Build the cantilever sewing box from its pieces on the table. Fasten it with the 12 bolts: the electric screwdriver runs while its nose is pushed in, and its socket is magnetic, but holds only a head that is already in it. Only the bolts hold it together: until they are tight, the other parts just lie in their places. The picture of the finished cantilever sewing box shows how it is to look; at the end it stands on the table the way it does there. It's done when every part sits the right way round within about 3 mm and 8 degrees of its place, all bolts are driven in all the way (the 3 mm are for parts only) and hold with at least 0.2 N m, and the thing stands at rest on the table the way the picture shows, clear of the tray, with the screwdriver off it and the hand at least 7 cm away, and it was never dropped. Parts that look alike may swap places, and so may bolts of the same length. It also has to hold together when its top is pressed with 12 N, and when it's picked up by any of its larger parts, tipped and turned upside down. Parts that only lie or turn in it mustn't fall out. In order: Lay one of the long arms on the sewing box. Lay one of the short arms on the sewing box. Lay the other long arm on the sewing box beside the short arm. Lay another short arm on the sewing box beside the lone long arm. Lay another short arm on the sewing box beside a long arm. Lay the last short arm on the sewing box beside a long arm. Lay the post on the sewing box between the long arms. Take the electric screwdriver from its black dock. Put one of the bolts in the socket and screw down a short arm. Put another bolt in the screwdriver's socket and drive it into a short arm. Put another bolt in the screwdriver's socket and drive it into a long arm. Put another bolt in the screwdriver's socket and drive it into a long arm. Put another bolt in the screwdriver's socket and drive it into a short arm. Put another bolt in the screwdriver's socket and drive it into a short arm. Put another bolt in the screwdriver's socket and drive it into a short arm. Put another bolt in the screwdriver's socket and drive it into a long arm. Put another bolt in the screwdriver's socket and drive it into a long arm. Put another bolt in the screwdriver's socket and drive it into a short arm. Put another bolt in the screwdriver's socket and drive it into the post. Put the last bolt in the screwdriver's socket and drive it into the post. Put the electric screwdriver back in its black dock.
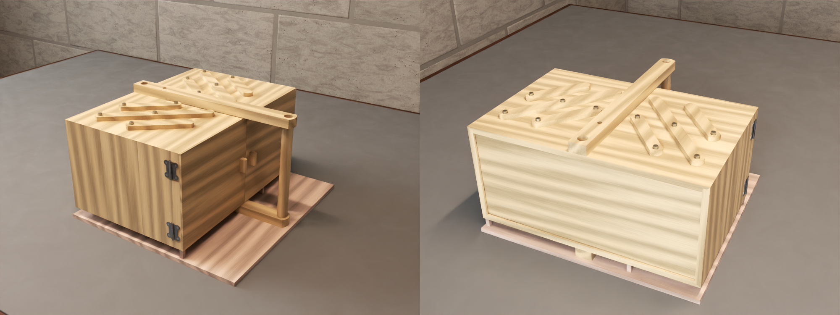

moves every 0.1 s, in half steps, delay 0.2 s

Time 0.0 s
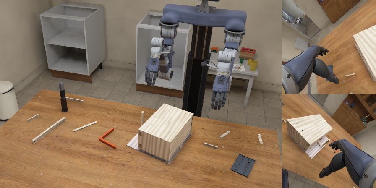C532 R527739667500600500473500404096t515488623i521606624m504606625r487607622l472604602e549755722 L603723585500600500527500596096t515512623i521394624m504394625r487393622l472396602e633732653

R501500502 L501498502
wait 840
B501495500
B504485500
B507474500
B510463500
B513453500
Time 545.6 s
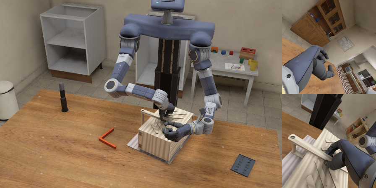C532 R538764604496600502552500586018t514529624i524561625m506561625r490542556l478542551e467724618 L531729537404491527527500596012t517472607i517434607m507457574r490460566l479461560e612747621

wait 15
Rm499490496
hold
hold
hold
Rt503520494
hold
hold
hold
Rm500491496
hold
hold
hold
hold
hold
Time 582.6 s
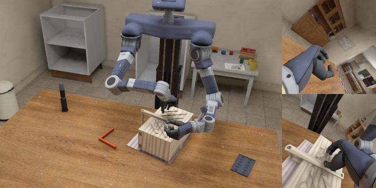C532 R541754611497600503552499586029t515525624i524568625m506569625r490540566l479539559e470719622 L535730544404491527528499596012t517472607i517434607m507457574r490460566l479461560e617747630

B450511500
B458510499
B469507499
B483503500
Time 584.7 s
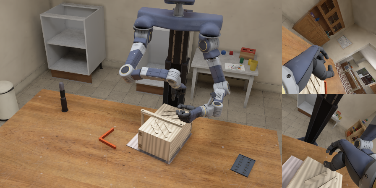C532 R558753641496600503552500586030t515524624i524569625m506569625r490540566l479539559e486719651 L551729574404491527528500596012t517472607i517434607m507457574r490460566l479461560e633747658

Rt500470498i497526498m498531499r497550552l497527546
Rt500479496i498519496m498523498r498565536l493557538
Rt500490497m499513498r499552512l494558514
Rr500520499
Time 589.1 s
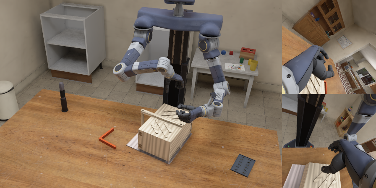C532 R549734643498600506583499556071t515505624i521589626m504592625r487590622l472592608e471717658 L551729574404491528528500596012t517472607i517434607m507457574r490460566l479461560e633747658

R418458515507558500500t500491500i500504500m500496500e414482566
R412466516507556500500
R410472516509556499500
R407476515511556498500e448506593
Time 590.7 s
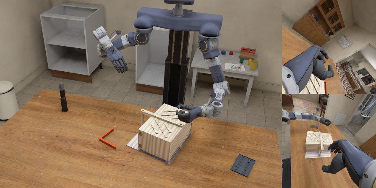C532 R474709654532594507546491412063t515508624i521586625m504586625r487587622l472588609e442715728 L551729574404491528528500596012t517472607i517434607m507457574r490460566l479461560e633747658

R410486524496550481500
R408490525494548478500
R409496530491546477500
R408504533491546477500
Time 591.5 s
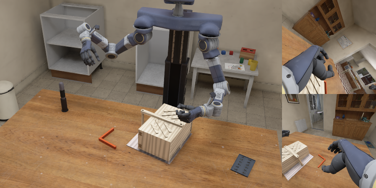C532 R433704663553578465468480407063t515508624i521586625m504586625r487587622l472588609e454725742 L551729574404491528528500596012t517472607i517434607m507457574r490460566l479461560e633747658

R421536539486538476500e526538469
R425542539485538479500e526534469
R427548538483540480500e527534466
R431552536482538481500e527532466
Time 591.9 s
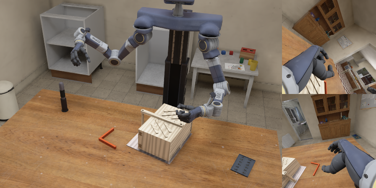C532 R412711672551560438434481428063t515508624i521586625m504586625r487587622l472588609e461736734 L551729574404492527528500596012t517472607i517434607m507457574r490460566l479461560e633746658

R434558534480538482500e527530463
R439564531481538483500
R444570530480538486500
R450572529480540489500
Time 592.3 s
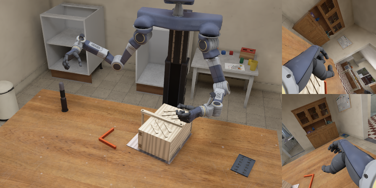C532 R395723679537542417413484453063t515508624i521586625m504586625r487587622l472588609e467743728 L551729574404491527528500596012t517472607i517434607m507457574r490460566l479461560e633746658

R457576525476540491500
R464582521475542493500
R471584517475542496500
R479584515474542499500
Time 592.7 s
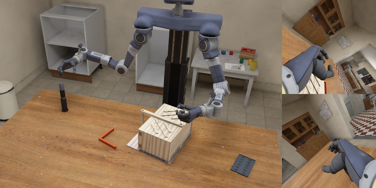C532 R382739684513523404402487484063t515508624i521586625m504586625r487587622l472588609e477749722 L551729574404491527528500596012t517472607i517434607m507457574r490460566l479461560e633747658

R485578511475540501500
R491566508478534501500
R494548506484524500500
R498528504491514501500
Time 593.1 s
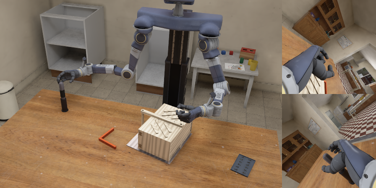C532 R377755687486506401402488514063t515508624i521586625m504586625r487587622l472588609e485752717 L551729574404491527528500596012t517472607i517434607m507457574r490460566l479461560e633746658

R499514503496508500500
hold
hold
hold
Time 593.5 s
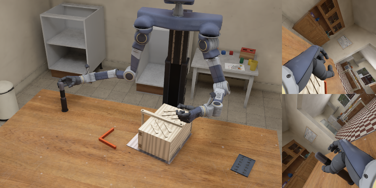C532 R375763688473498404404490527063t515508624i521586625m504586625r487587622l472588609e488753715 L551729574404491527528500596012t517472607i517434607m507457574r490460566l479461560e633747658

R503498501
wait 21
R502498499
R499498491
R496498477
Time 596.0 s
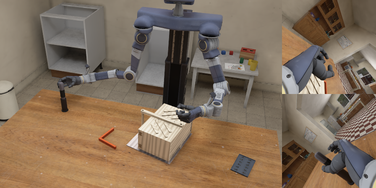C532 R375762688473498404404490527063t515508624i521586625m504586625r487587622l472588609e488753714 L551729574404491528528500596012t517472607i517434607m507457574r490460566l479461560e633747658

R492496458
R488496444
R487496438
R488498440
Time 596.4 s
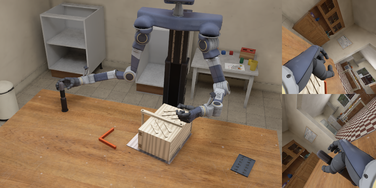C532 R374762681473498404404490527063t515508624i521586625m504586625r487587622l472588609e487753713 L551729574404491527528500596012t517472607i517434607m507457574r490460566l479461560e633747658

R490498448
R492498458
R492496470499500503500
R495498480e493498500
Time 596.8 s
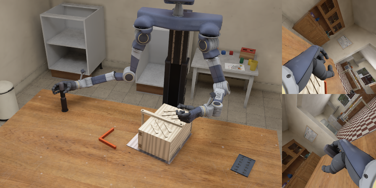C532 R370762667473498404404490527063t515508624i521586625m504586625r487587622l472588609e485752710 L551729574404491527528500596012t517472607i517434607m507457574r490460566l479461560e633747658

R498498489
R500498496
hold
hold
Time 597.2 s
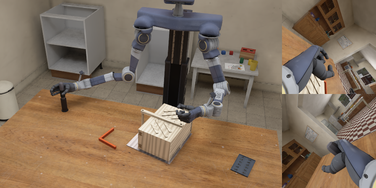C532 R369762664473497404404489527063t515508624i521586625m504586625r487587622l472588609e483752710 L551729574404491527528500596012t517472607i517434607m507457574r490460566l479461560e633747658

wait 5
Ri500499500
Rt504508500i500482495m500492498r500498500
Rt511522498i500460477m501469485r500482495l501490502
Rt515541490i500459454m501456461r502454472l504463495
Rt514546481i500479449m501467448r503454449l507447470
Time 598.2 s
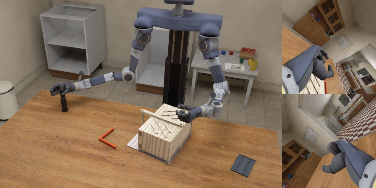C532 R369762664473497404404489527050t517512624i521573623m504580624r487585621l472588609e483752709 L551729574404491528528500596012t517472607i517434607m507457574r490460566l479461560e633747658

Rt508530484i500496464m500486461r502474450l504463446
Rt503516489i500501488r501496467l500489454
Rt501507493i500501492m500500492l498504477
Rt501506495i500502492m500500493r500503489l500507486
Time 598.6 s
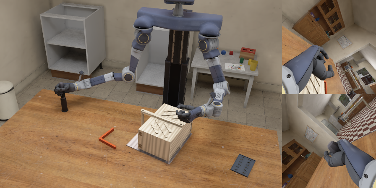C532 R369762663473497404404489527000t533558608i521539573m505539574r490535571l478533568e483752709 L551729574404491527528500596012t517472607i517434607m507457574r490460566l479461560e633747658

R501500506502502499500t501504497i500502491m500501492r500504488l500508486
Rt500504498i500503490m501501491r500504488l499509487
R502500508t500503498i500504490m501501490r500506489l499509485
Ri500505489m501502489r500506488l499510486
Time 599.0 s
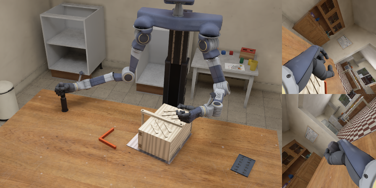C532 R369761663473497404405489528000t535562604i520538571m505538572r490534567l478533565e483752709 L551729574404491527528500596012t517472607i517434607m507457574r490460566l479461560e633747658

Ri500505489m500503489r500507487l500510485
R502498508i500506488m500503488r500508487
R501494506m500504488r499509487
R501488506m500505487r499509486l499510485
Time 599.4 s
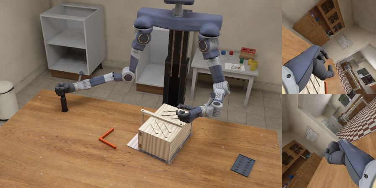C532 R369761663473496404405489528000t535563603i520538570m506537571r490534566l478532564e483752709 L551729574404491527528500596012t517472607i517434607m507457574r490460566l479461560e633747658

R501480506
R502472503m500506487l500510485
R501466502r500509486l500510485
R500454500l500510484
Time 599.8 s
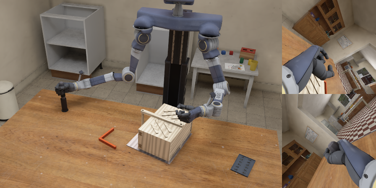C532 R369760663472496404405489528000t535563603i520537569m505536569r490533565l478532563e484752709 L550729574404491528528500596012t517472607i517434607m507457574r490460566l479461560e633747658

R500444500
R502438499i501507489m501507488r500510486
R503434501
R503434501
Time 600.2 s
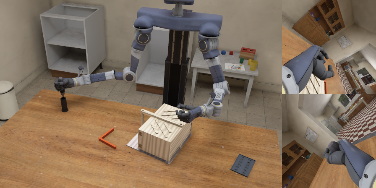C532 R369751663472497404405489528000t535563603i520537569m505535568r491533565l479531562e485753710 L550729574404491528528500596012t517472607i517434607m507457574r490460566l479461560e633747658

R502436503m500507489
R504438502l500511485
R504444502
R501460502
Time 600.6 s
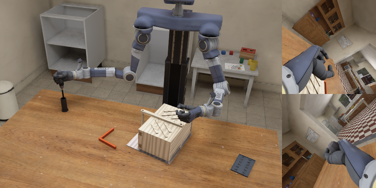C532 R369737663472497404405489528000t535563603i520537569m506535568r491533564l479531562e485753712 L551729574404491528528500596012t517472607i517434607m507457574r490460566l479461560e633747658

R503476501e493498508
Rl501511484
R502496503
hold
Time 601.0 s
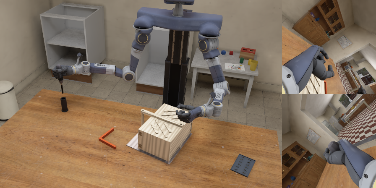C532 R369728663473497404404489528000t535563603i520537569m506535568r491533564l479531562e484752713 L551729574404491527528500596012t517472607i517434607m507457574r490460566l479461560e633747658

Rm500508490r499510486
hold
hold
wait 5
Rr500510486l500510485
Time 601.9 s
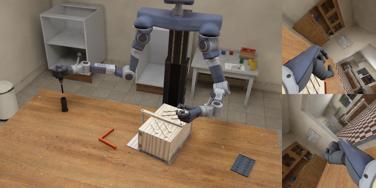C532 R369728663472497404405489528000t535563603i520537569m505536569r491532564l478531562e484752713 L550729574404491528528500596012t517472607i517434607m507457574r490460566l479461560e633747658

hold
hold
Rm500507489l500510485
hold
Rl499510485
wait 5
Rm500507488
hold
hold
Rl499510485
hold
hold
hold
Rm500508489
hold
hold
Rm500508490
hold
B500501500
Ri501508490 B500508500
R503496501 B500520500
B500534500
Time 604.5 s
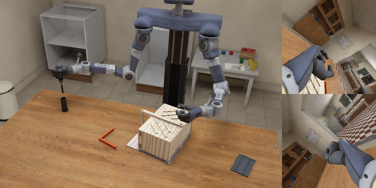C532 R369728663472497404405489528000t535563603i520537569m505536569r491532564l478531561e484752713 L551729574404492527528500596012t517472607i517434607m507457574r490460566l479461560e633747658

B500545500
B500553500
B501558501
Rr499510487 B501558501
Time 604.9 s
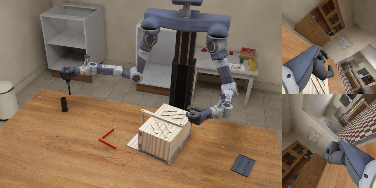C532 R389728657473497404404489528000t535563603i520537569m505536569r491532564l478531561e503752708 L570729568404491527527500596012t517472607i517434607m507457574r490460566l479461560e652747652

B500554500
B500547500
Rl500510485 B500537500
B500524500
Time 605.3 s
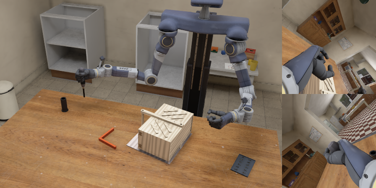C532 R410728650473497404405489528000t535563603i520537569m505536569r491532564l478531561e521752702 L591729562404491527528500596012t517472607i517434607m507457574r490460566l479461560e671747647

B500510500
hold
hold
hold
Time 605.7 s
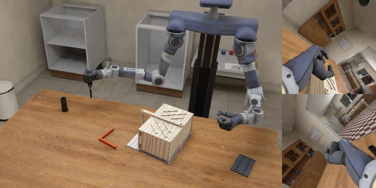C532 R419727648472497404405489528000t535563603i520537569m505536569r491532564l478531562e532752699 L601729560404491527527500596012t517472607i517434607m507457574r490460566l479461560e682747644

hold
hold
hold
hold
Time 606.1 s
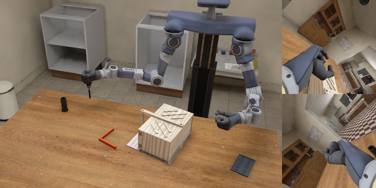C532 R418728648473497404404489528000t535563603i520537569m505536569r491532564l478531562e532752699 L599729560404491527527500596012t517472607i517434607m507457574r490460566l479461560e682747644

hold
hold
Ri500508490r500510487
hold
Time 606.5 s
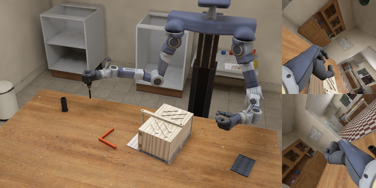C532 R417728648473497404404489528000t535563603i520537569m505536569r491532564l478531562e532752699 L599729560404492527527500596012t517472607i517434607m507457574r490460566l479461560e682747644

hold
hold
hold
hold
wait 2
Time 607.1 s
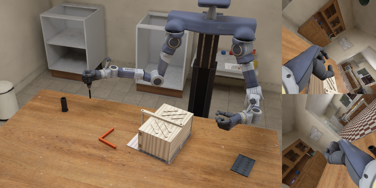C532 R418728648473497404404489528000t535563603i520537569m506536568r491532564l478531562e532752699 L599729560404491527527500596012t517472607i517434607m507457574r490460566l479461560e682747644

Ri501508490
hold
hold
hold
hold
Rm501508489
Rl499510485
hold
hold
hold
hold
Rm500508490
Rl500510485
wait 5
Ri501507489
hold
Rm500507489
hold
hold
hold
hold
Ri501508490m499508490
hold
R505496501502498499500 L504502502
R510494501504496500500m500508490 L504506502496502498500
R518488503507490500500 L506516503490502494500t500497500i500504501
R530482504512482497500 L510528506482504492500
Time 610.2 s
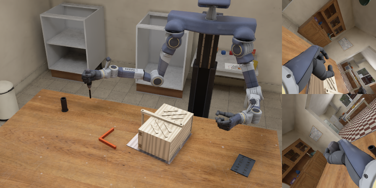C532 R418728648474498404404489527000t535563603i520537569m505536569r491533564l478531562e532752699 L599729560404492528528500596012t517472607i517434607m507457574r490460566l479461560e682747644

R542476501517474497500 L518542511472508488500i500505500
R556474500522464499500 L524556514466510485500t500497500
R566472499526458501500 L531564517461510485500i500502500
R571476498528456500500 L539564524459510485500t500500499i500502499
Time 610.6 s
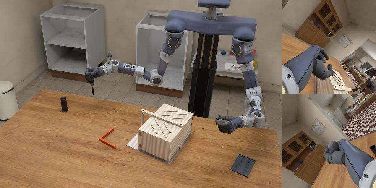C532 R426725648489508401401489510000t535563603i520537569m505536569r491532564l478531562e531752701 L602738562405504532532514594007t517469607i518438608m507457574r490460566l479461560e681747644

R574480496527456503500 L546562531459508482500t501496497i501507497m500500498r500499498l500500498e510502513
R579482496526454506500 L550560538464508477500t501491495i502511494m500500497r500500497
R580486495524454509500 L551556544470508471500t500500501i499498501m500500501r500500501l500500501
R579488493523454512500 L549552545473506465500i499494503
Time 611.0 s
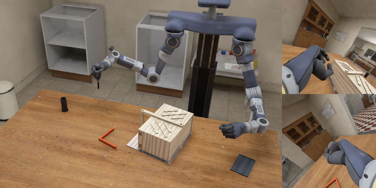C532 R445721647525529408405489471000t535563603i520537569m505536569r491532564l478531561e525749706 L612755568411530533543538582000t518464604i519446605m507457572r490460564l479461558e682748647

R580488491523454512500m501508490e473484518 L547550542476508458500
R579490489521452513500 L545550534482510453500
R581494488519452517500 L541550523487514450500
R584494486517452518500 L536552509489518449500e539478480
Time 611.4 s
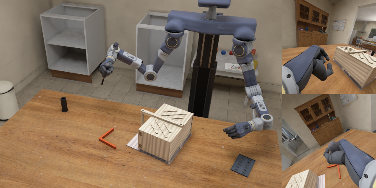C532 R464721645550546427421489440000t535563603i520537569m506536569r491532564l478531561e520746709 L623768577427561530559536572003t517467606i518440608m507457574r490460566l479461560e684749655

R585496487517452518500 L534552499492520451500
R585498487517452520500 L536548491495522456500
R585498487514450520500 L533542490497524463500
R587500486512450521500m500508491e484490505 L530534492497520471500
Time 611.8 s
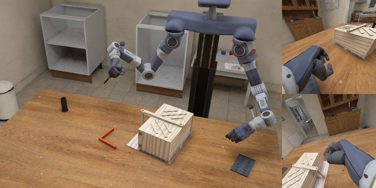C532 R483721643564562454449490415000t535563603i520537569m506536568r491532564l478531561e517745708 L632780577459585534579514560004t517467606i518440608m507457574r490460566l479461560e692744648

R585504487510452522500e483488515 L524524498498516480500
R585506490509452520500e480484521 L517514502499510487500
R584508493508452518500e477480525 L511506503499504494500
R585512495506452518500m499508490r499510487e477480520 L504502502499502498500
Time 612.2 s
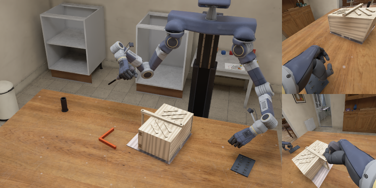C532 R502723641565574484485492401000t535563603i520537569m506536569r491532564l478531561e513742710 L638787576478590537587501549004t517467606i518440608m507457574r490460566l479461560e694739641

R587514494503452517500e478480513 L501500502
R587514494502452515500e472476512
R587516498499450514500l499510486e468470512
R587518503498450513500e468470505
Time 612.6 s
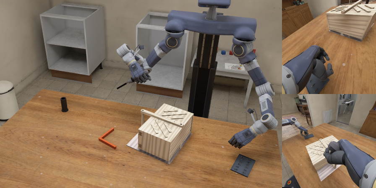C532 R518727641558581507518496402000t535563603i520537569m505536568r491532564l478531561e510739713 L638787576480591537587500549004t517467606i518440608m507457574r490460566l479461560e694739641

R588520504497452511500m500508491e470474492
R588524504494452510500e477486476
R590526503493450508500e476482470
R591528505492450507500e478484462
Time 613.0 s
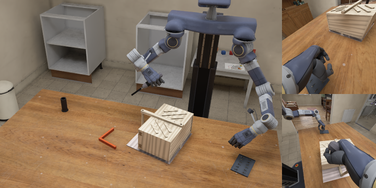C532 R539733643541587528558499418000t535563603i520537569m505536568r491532564l478531561e502732712 L638787576480591537587500549004t517467606i518440608m507457574r490460566l479461560e694739641

R589530511491450508500l500509486
R589532513490450506500
R589534513488452503500
R587538514487452501500i500508490r499510488e512512445
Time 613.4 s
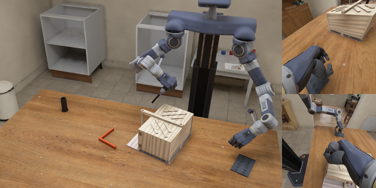C532 R556740645526590536582499443000t535563603i520537569m505536568r491532564l478531561e499730705 L638787576479591537587500549004t517467606i518440608m507457574r490460566l479461560e694739641

R583544516488452500500
R579550517488452500500
R575554517488452500500m501508491
R569560515488452500500
